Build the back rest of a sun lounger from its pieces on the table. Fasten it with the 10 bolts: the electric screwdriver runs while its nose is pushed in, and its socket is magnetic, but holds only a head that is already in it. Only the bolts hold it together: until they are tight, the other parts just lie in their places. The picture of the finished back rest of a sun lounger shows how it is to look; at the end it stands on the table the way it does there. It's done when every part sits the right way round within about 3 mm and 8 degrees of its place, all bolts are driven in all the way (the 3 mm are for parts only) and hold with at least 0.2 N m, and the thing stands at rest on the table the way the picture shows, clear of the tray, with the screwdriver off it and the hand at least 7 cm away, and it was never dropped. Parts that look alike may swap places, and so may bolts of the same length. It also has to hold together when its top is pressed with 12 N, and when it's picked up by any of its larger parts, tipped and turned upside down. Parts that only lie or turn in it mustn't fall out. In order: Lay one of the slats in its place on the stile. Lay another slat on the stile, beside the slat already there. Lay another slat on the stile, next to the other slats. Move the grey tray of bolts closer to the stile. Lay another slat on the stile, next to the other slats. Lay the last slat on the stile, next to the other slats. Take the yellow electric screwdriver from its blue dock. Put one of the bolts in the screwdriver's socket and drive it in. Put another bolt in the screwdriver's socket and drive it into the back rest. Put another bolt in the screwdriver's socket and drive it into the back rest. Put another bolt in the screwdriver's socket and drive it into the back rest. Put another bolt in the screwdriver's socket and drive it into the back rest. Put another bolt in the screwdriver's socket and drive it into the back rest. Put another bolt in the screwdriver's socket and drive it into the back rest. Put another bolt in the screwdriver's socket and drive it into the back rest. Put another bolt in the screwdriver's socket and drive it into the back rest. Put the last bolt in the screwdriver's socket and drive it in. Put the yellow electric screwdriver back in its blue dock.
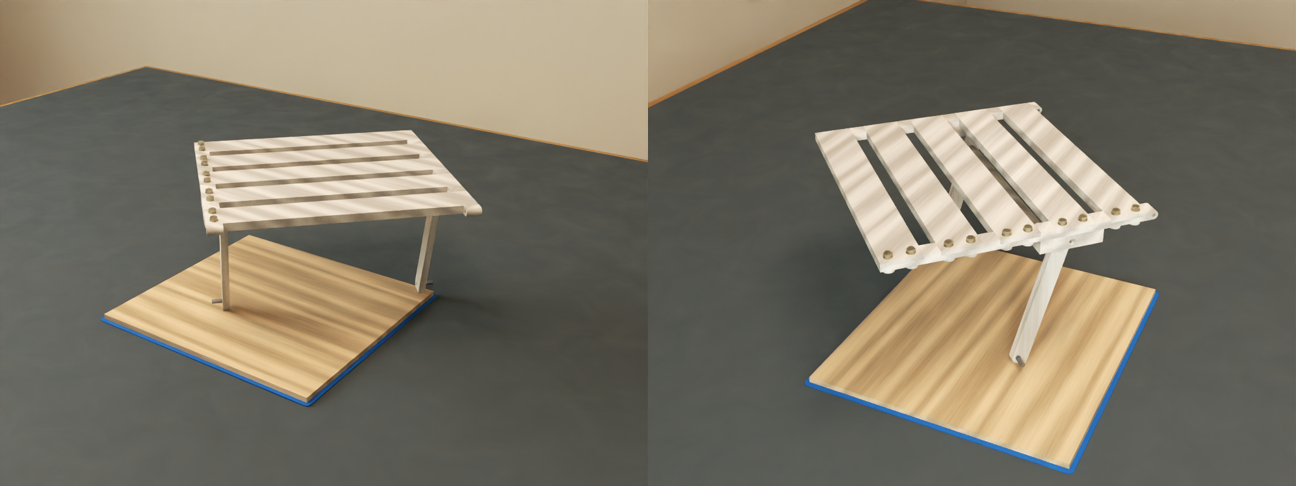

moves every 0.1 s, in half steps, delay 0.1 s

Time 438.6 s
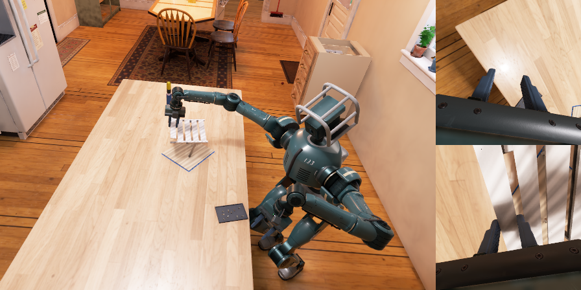C540 R456757585486599500598514513030e537711593 L558735400459590486436483575046e649701385

R500508500 L501510496490504492500
L501504498497502497500
hold
hold
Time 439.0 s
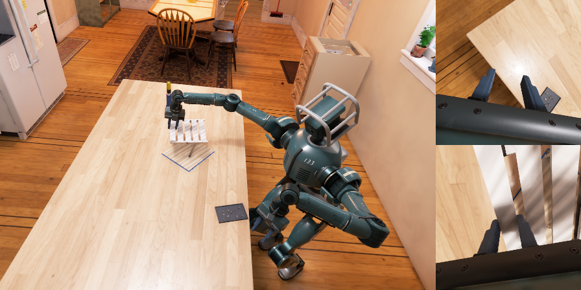C540 R456758585486599501598514513030e537712593 L558737400464591481438492578046e647701386

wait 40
R500502500
R498506499
R498510499500502500500
R499510497
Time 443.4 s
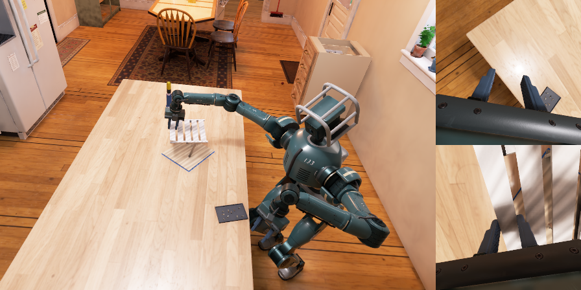C540 R455759585486599500598514513030e537712593 L558737400464591481438492578046e647701386

R500508500
R500506500
R501506498
R502502494
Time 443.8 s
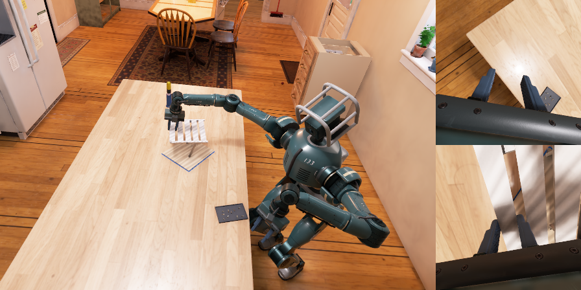C540 R455761585485599500598514512030e537713593 L558737400464591481438492578046e647701386

R502502494498500499500
R501506496496500499500
R503506499494500498500
R506504500
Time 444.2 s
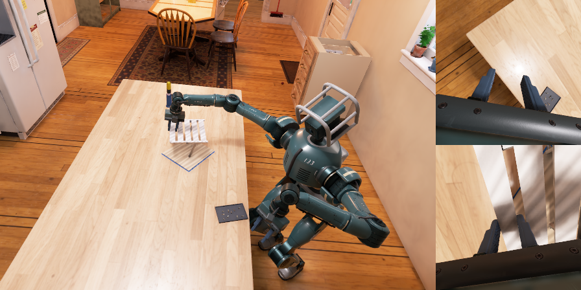C540 R456762584486599498598514511030e537713594 L558737400464591481438492578046e647701386

R506504500499498496500
R506504502502500490500
R503504503502500482500
R501504504503500480500
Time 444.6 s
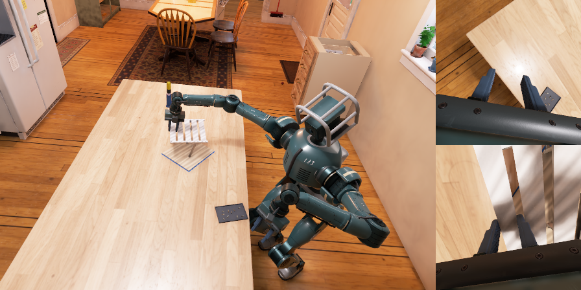C540 R456762585489599498599511512030e536713592 L558737400464591481438492578046e647701386

R502504501504500484500
R500502500
hold
hold
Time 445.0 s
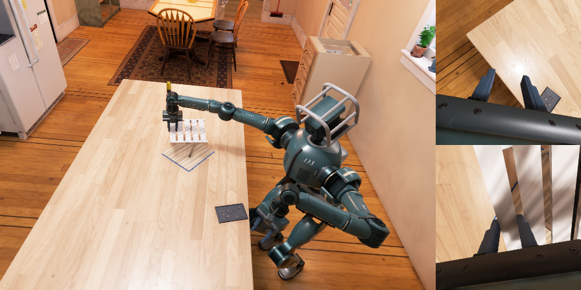C540 R456762585500600499599500512030e530716576 L558737400464591481438492578046e647701386

hold
hold
hold
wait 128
R498502499500500500500e493506478
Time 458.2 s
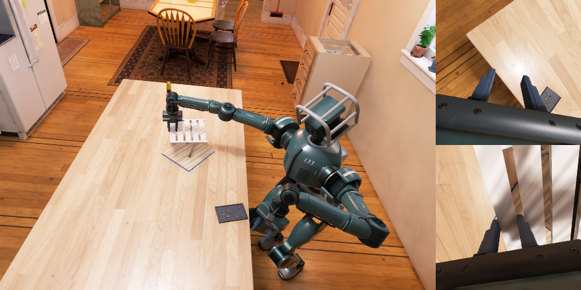C540 R456762585500600499599500512030e530716576 L558737400464591481438492578046e647701386

R498502499500500500514
R498502499500500500505
hold
hold
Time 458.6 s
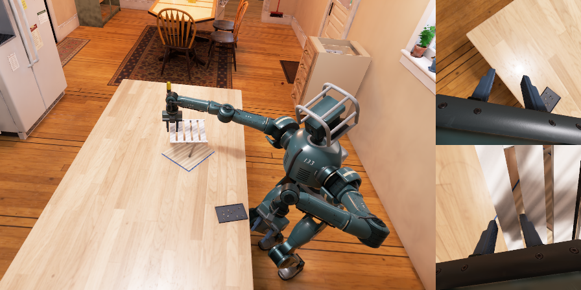C540 R456763585500600499599500512036e529717574 L558737400464591481438492578046e647701386

hold
hold
R500498494
R500494483
R501492473
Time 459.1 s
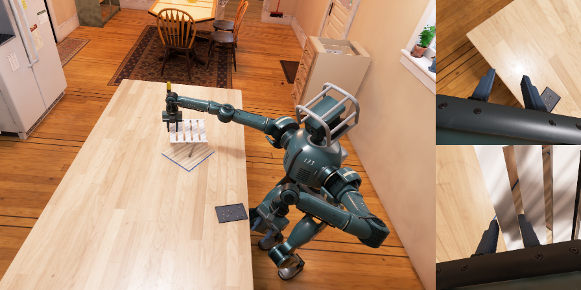C540 R456762583500600499599500512035e529716574 L558737400464591481438492578046e647701386

R503488463
R506484460
R505480463
R503476474500498500500
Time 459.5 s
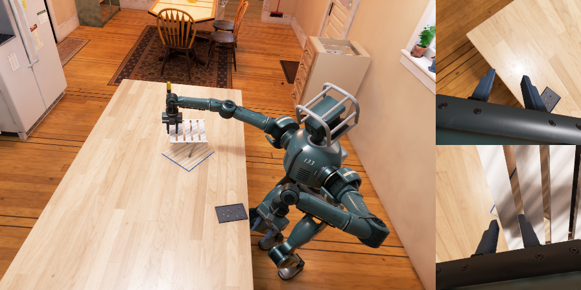C540 R457759576500600499599500512035e531713578 L558737400464591481438492578046e647701386

R504474484502496501500
R506464502505488504521
R508448524508476507500
R510438548510468508500
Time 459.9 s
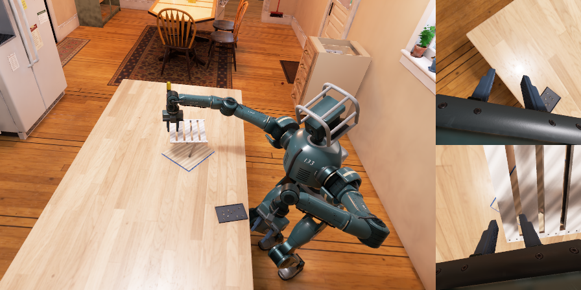C540 R458751575497600503597503522047e533708581 L558737400464591481438492578046e647701386

R513438575514462509500
R515446595516460510500
R514456603514462507500
R512462602517462506500
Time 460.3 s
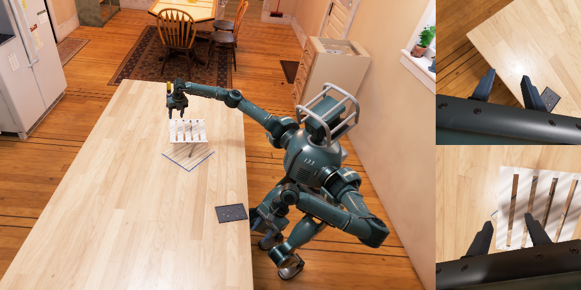C540 R460739592488599510588506547056e538703590 L558737400464591481438492578046e647701386

R512468598519462507500
R510474584517466506500
R507484558514474503500
R502492530508484501500
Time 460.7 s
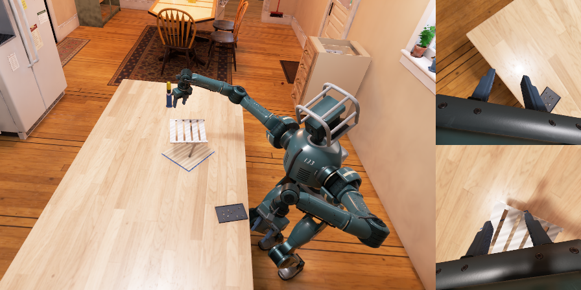C540 R463733613480596519571502570056e545703601 L558736400464591481438492578046e647701386

R502498513504494501500
hold
hold
hold
